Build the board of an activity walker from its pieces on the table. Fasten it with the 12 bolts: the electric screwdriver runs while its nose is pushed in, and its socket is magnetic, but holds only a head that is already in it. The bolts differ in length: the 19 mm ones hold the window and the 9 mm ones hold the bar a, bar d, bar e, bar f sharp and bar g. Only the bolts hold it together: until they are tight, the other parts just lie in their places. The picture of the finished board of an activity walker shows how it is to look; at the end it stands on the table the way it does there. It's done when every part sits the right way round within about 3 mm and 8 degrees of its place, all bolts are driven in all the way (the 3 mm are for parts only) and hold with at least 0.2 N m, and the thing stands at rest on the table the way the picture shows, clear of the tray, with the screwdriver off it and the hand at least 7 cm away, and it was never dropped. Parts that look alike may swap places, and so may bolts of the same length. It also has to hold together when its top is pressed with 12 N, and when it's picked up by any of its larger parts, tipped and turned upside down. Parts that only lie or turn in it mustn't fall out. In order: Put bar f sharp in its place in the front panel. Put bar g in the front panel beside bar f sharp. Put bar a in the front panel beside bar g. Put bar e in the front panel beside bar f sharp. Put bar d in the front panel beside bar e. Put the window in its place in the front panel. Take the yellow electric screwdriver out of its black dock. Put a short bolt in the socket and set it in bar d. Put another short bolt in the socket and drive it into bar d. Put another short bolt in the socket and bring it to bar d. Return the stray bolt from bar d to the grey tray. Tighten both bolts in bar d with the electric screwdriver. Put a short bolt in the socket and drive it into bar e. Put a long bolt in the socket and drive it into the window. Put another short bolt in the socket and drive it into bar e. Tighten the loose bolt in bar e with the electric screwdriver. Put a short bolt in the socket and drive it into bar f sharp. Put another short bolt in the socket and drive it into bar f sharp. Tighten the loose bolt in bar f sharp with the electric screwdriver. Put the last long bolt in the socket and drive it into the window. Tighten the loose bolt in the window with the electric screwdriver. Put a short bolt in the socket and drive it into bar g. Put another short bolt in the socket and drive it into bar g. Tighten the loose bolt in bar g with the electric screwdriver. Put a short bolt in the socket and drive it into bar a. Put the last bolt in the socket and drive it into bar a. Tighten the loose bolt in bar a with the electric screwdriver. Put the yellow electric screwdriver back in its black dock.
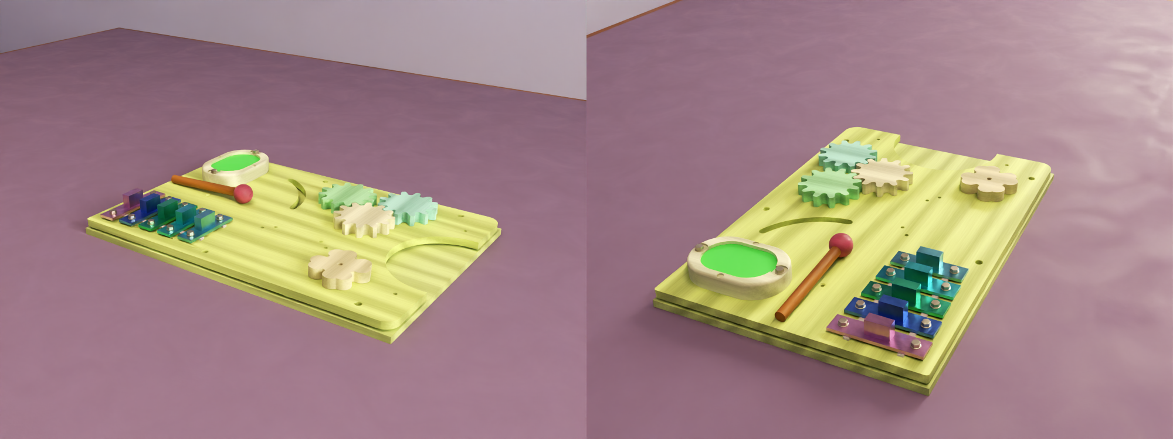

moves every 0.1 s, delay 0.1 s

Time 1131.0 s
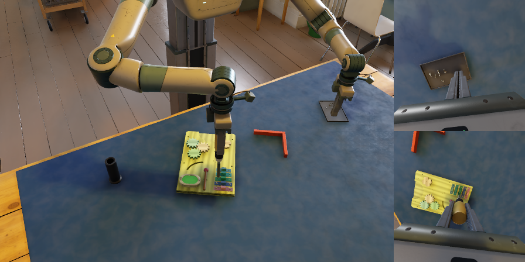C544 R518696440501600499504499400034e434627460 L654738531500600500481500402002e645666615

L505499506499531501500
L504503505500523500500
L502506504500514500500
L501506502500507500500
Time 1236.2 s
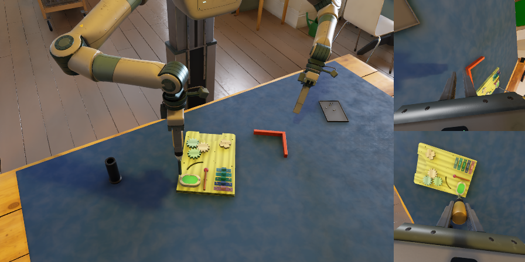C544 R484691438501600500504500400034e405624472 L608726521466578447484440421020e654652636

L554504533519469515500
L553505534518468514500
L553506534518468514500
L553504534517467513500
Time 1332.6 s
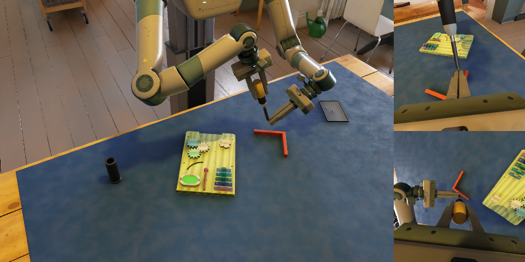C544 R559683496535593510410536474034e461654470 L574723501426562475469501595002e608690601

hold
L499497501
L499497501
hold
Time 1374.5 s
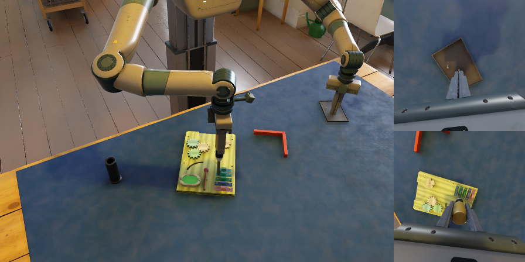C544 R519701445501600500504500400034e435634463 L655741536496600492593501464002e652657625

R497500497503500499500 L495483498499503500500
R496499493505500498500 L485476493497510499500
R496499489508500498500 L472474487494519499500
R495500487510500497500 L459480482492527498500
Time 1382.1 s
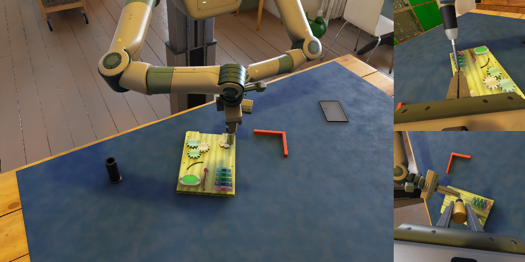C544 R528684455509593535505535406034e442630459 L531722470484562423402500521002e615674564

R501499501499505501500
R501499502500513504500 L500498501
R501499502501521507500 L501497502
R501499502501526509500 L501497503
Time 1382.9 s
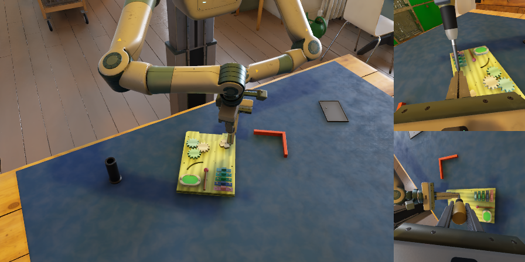C544 R528684455509593535466536413034e442630459 L531722470484562423402500521002e615673564

R500500501501527510500 L500498501
R500499501501527510500
R501499501501527510500
R501499501501528510500
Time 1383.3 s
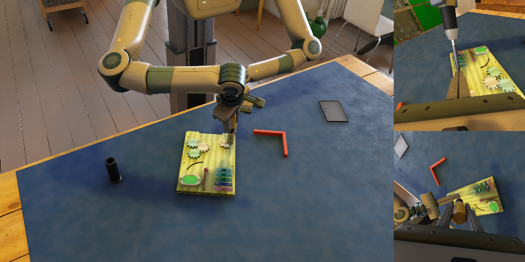C544 R528684455508594534437532429034e442630459 L530722470484562423402500521001e615673563

R501499501501528510500
R501500501501528510500 L500498501
R500499502501528510500
R500499502501528510500 L500499501
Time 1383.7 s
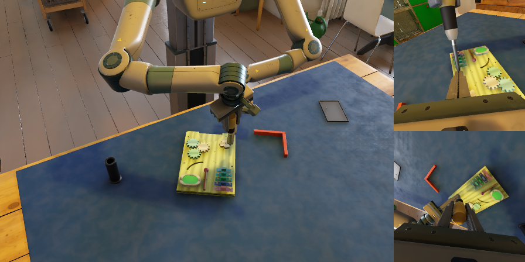C544 R528684455508594534415524453034e442630459 L531722470484562423402500521001e615673563

R500499502501523508500
R500499502501515505500
L500498502
hold
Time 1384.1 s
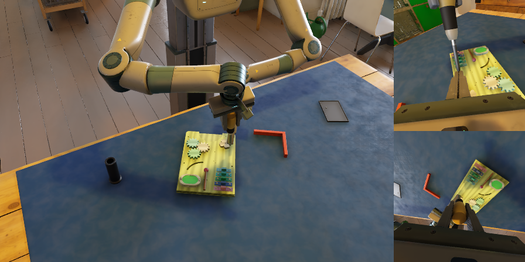C544 R527684455508594533405517474034e442630459 L530722470484562423402500521001e615673563

hold
hold
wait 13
R501498501
L500499501500500500514
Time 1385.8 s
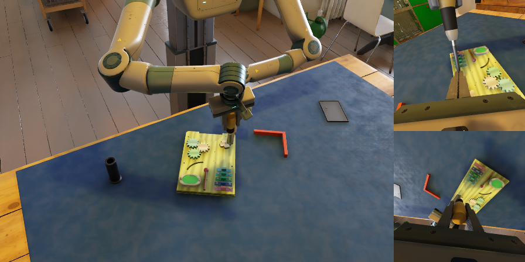C544 R527684455508594533405517475034e442630459 L530722470484562423402500521001e615673564

L500499501500500500508
hold
hold
L501499504
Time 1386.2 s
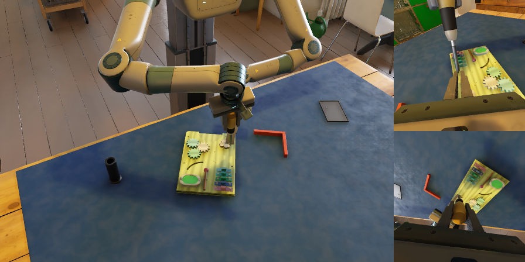C544 R528684455508594533405517475034e442630459 L530722470484562423402500521008e615673563

L503498510
R499497500 L512495518501500499500
R498495499498500501500 L526491525504501498500
R494495496494500502500 L543488528507502496500
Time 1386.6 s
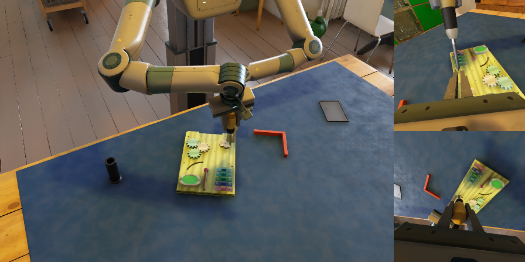C544 R527684455508594533405517475034e442630459 L532721473484563424402500521008e616674565

R490499494487500503500 L557486527510503495500
R485506492481500504500 L566486525512503494500
R481513492477500505500 L569485523513503493500
R482519493479499504500 L570485523514503493500e553450511
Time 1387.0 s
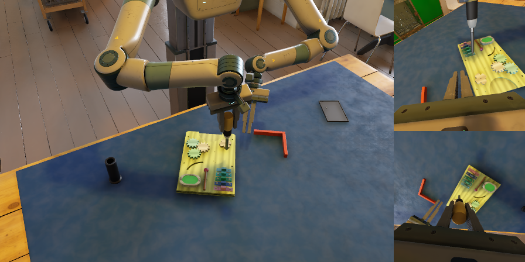C544 R524685453505598519404510474034e439628459 L550717481486571431403503524008e631665568

R485523495483500504500 L570485523514503493500
R491523498489500502500 L570485523514503494500
R496519500494500501500 L570486523514504494500
R499513500 L570488526515504494500
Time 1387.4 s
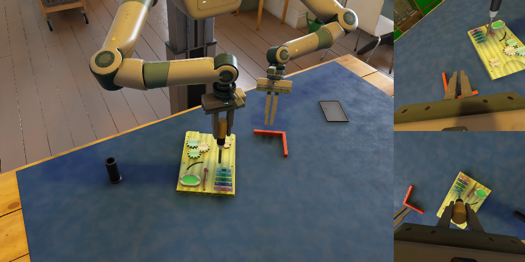C544 R520693451501600500404501472034e435630461 L572713488489581443404507528008e648649572

R500507501 L570491529515504494500
L569495533515504495500
R500500502499500500500 L568500537515504495500
L565505542515504495500
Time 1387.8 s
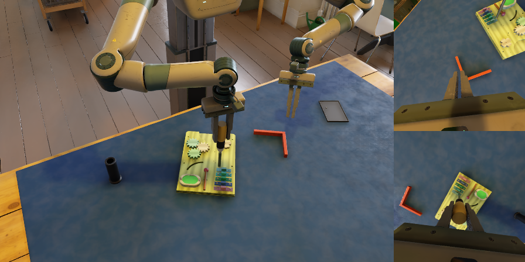C544 R520696451501600499404501472034e435631462 L594710497492590457406508534008e660632580

L562510545515504495500
L558514549515504495500
L555518552515504495500
L554520554515504495500
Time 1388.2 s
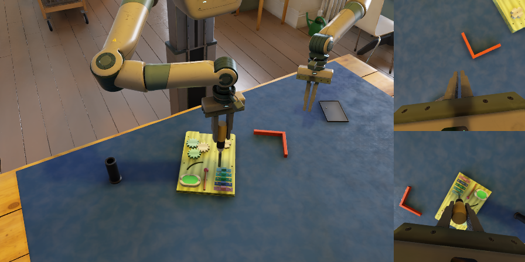C544 R520696451501600498404500472034e435632462 L615714511496596472408507539008e668621591

L553521555514505495500
L550520551513504496500
L542518545512504496500
L535516537510503497500e505482504
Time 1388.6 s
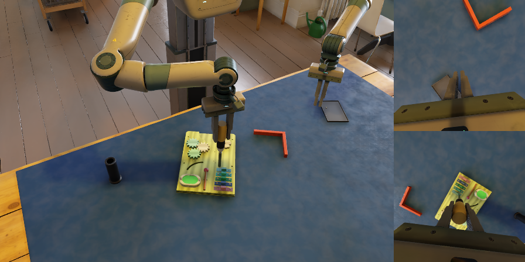C544 R520696451501600498404500472034e435632462 L632721528500599487411505545008e671617601

L531514533509503497500e505467486
L530513531509503498500e504453472
L530512532509502498500e501448461
L530514532509502498500e497451454
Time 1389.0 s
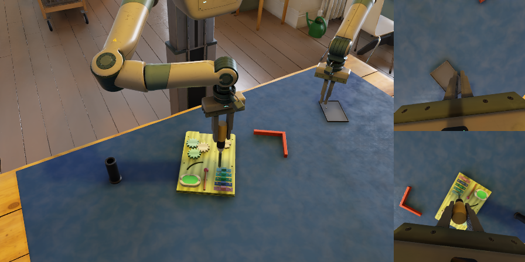C544 R520695451501600498404500472034e435632462 L642726538502600497413503549008e672608601

L529519531508502497500e495468458
Re502500499 L525522527507501496500
L516523519e495505481
L508520511
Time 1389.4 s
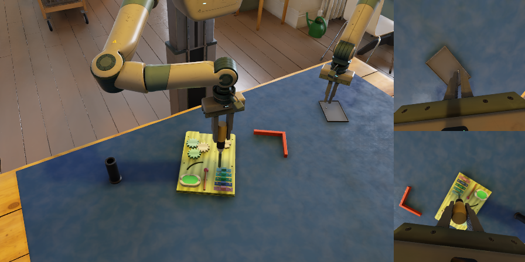C544 R520696451501600498404500472034e435632461 L651733547505600505414501550008e672596589

L502514505
R499499501 L500507502
hold
hold
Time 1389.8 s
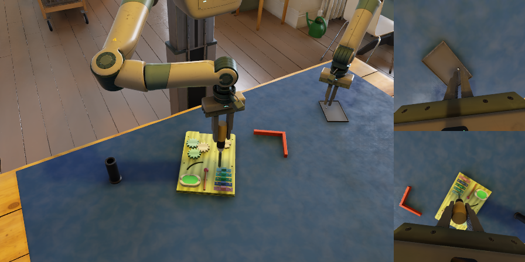C544 R520696451501600498404500472034e435631462 L652737549506600507414501550008e671599587

hold
hold
hold
hold
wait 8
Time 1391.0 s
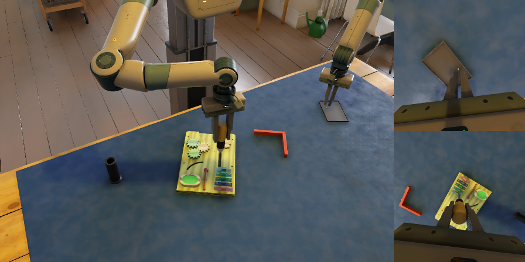C544 R520696451501600498404500472034e435631462 L652737549506600507414502550008e671599587

hold
R499499501
hold
hold
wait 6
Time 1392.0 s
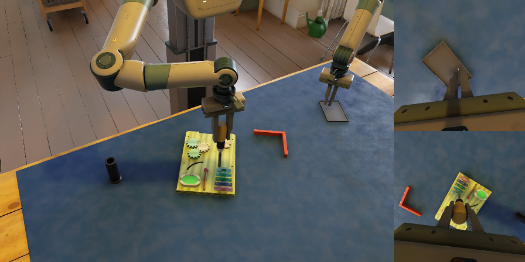C544 R520696451501600498404500472034e435631462 L652737549506600507414502550008e671599587

hold
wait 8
L500500501
hold
hold
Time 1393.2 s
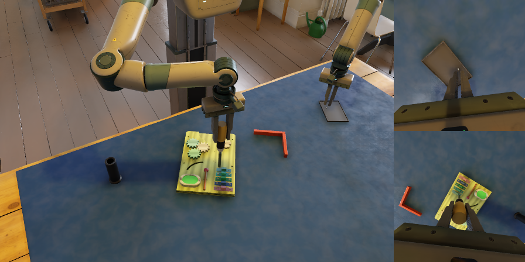C544 R520696451501600498404500472034e435631462 L652737549506600507414502550008e671599587

hold
hold
hold
hold
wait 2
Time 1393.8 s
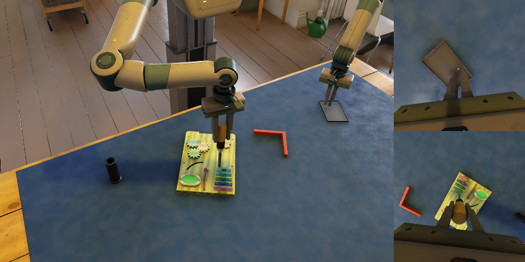C544 R520696451501600498404500472034e435631462 L652737549506600507414502550008e671599587

hold
hold
hold
hold
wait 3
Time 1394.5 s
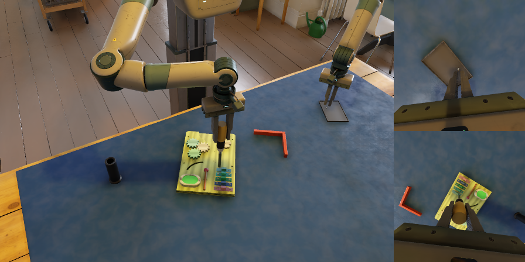C544 R520696451501600498404500472034e435631462 L652737549506600507414502550008e671599587

hold
hold
hold
hold
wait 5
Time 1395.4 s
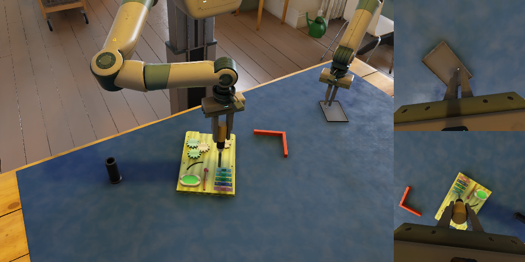C544 R520696451501600498404500472034e435631462 L652737549506600507414502550008e671599587

hold
hold
hold
hold
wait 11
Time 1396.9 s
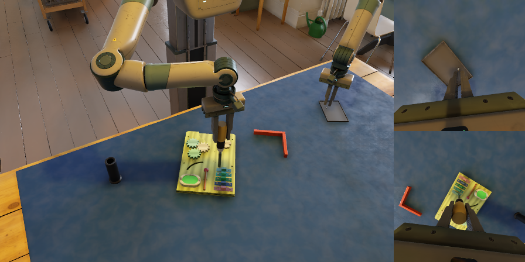C544 R520696451501600498404500472034e435631462 L652737549506600507414502550008e671599587

hold
hold
hold
hold
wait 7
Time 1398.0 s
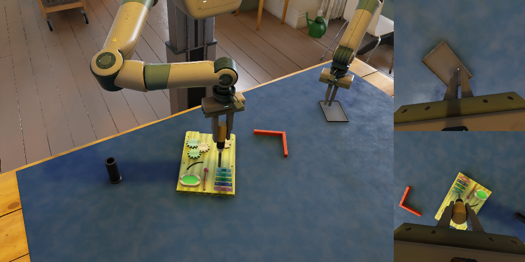C544 R520696451501600498404500472034e435631462 L652737549506600507414502550008e671599587

hold
hold
hold
hold
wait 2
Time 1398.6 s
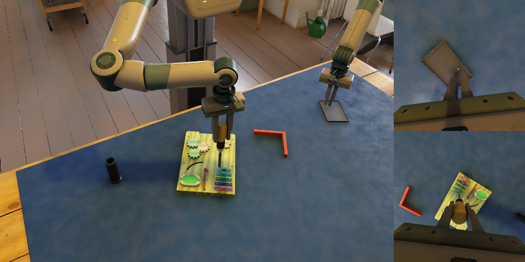C544 R520696451501600498404500472034e435631462 L652737549506600507414502550008e671599587

hold
hold
hold
hold
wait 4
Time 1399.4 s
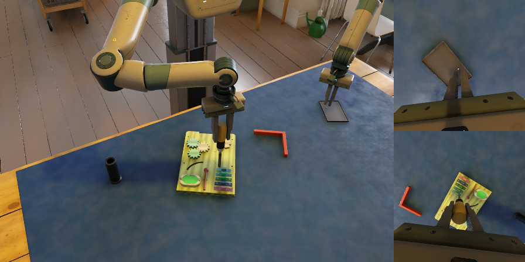C544 R520696451501600498404500472034e435631462 L652737549506600507414502550008e671599587

hold
hold
hold
hold
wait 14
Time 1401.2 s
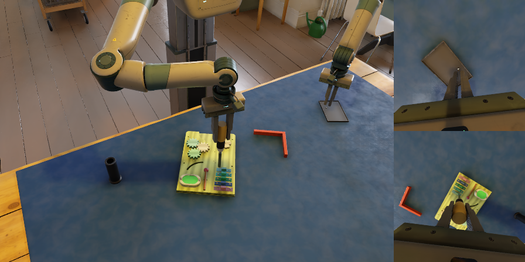C544 R520696451501600498404500472034e435631462 L652737549506600507414502550008e671599587

hold
hold
hold
hold
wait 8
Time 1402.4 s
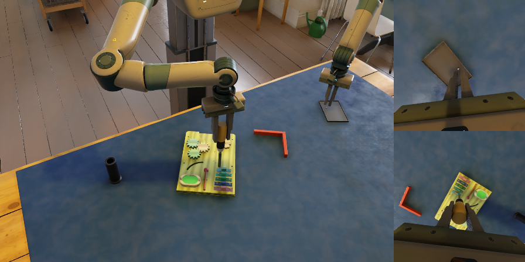C544 R520696451501600498404500472034e435631462 L652737549506600507414502550008e671599587

hold
hold
hold
hold
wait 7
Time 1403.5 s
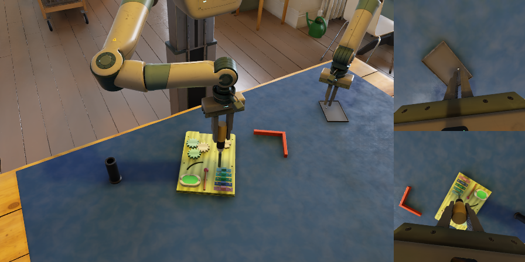C544 R520696451501600498404500472034e435631462 L652737549506600507414502550008e671599587

hold
hold
hold
hold
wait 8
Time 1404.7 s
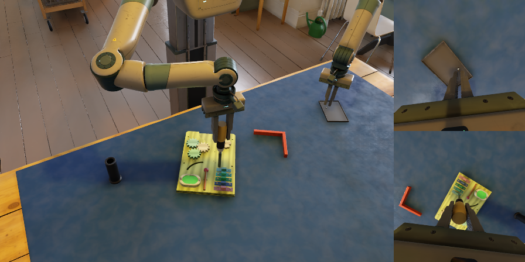C544 R520696451501600498404500472034e435631462 L652737549506600507414502550008e671599587

hold
hold
hold
hold
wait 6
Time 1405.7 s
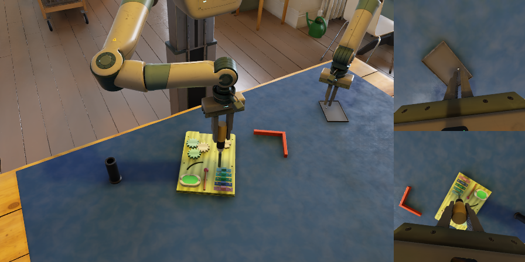C544 R520696451501600498404500472034e435631462 L652737549506600507414502550008e671599587

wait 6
L500499501500499500500
L501498501500495500500e501504503
L501498501500488500500e502509512
L501497501500480500500e504516522
L500496500499473499500e504523531
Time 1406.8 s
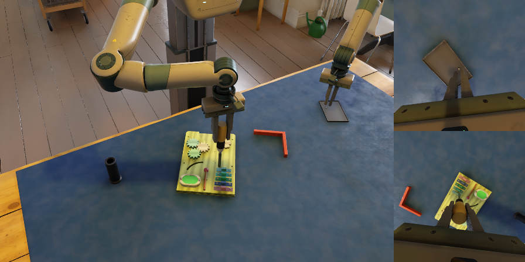C544 R520696451501600498404500472034e435632462 L653737549505600507411502546008e671600588

L500497501498467498500e503528535
L500495501498464497500e501524531
L500495501498462497500
L500496500497461497500
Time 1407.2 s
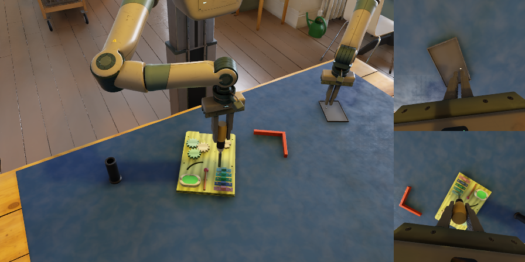C544 R520696451501600498404500472034e435632462 L653736549504600508401503515008e672608599

L500497500497461497500
L499497500498462497500
L499496501498462497500
L499497501498462497500
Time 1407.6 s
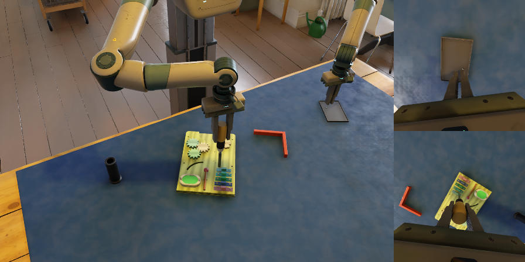C544 R520696451501600498404500472034e435631462 L653736548504600507404506472008e672611603

L499497501498461497500
L499497501498461497500e500503503
L499497500498461497500
L500497500497462497500
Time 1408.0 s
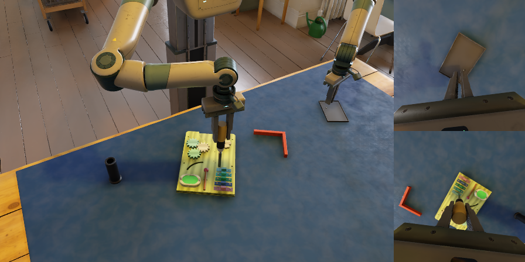C544 R520696451501600498404500472034e435631462 L653735549504600507425508434008e672612605

L499497500498462497500
L499497501498462497500
L499497501498461498500
L499497501498461497500
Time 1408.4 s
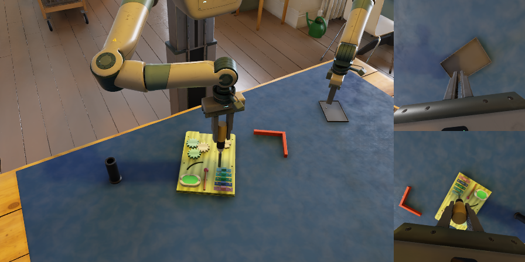C544 R520696451501600498404500472034e435631462 L653734548505600506460508409008e672613607

L500497500498461497500e500503502
L499497500498462497500
L500497500498462497500
L499497501498462497500
